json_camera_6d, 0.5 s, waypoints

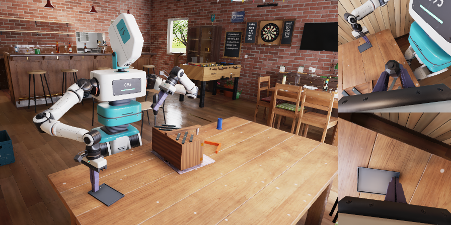R -350 358 1101, -4 95 30, -80 -21 57, 2. L -90 -32 1420, -55 83 -1, -44 -29 85, 34. Base. Camera 1457, 4 -95 -30
{"right": {"position": [-0.350, 0.358, 1.101], "rotation": [-0.603, 0.213, -0.769, -0.797, -0.214, 0.565], "gripper": 0.002}, "left": {"position": [-0.090, -0.032, 1.420], "rotation": [-0.709, -0.473, -0.523, -0.438, -0.285, 0.852], "gripper": 0.034}, "base": [0.000, 0.000, 0.000]}

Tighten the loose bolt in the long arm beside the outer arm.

{"right": {"position": [-0.348, 0.363, 1.102], "rotation": [-0.602, 0.215, -0.769, -0.798, -0.208, 0.566], "gripper": 0.000}, "left": {"position": [-0.089, -0.026, 1.420], "rotation": [-0.715, -0.467, -0.520, -0.439, -0.279, 0.854], "gripper": 0.024}, "base": [0.000, 0.000, 0.000]}
